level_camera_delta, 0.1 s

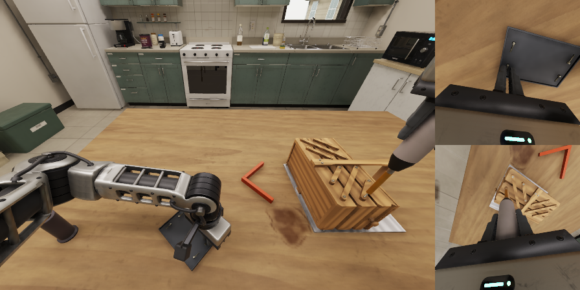R 357 159 220, 9 99 9, -69 0 72, 35. L -26 468 177, 0 100 -1, -75 0 66, 7. Base. Camera 486, 0 62 78, 100 0 0

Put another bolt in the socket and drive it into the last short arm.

R499501500500500500490 L499502500500500500501 B500500500
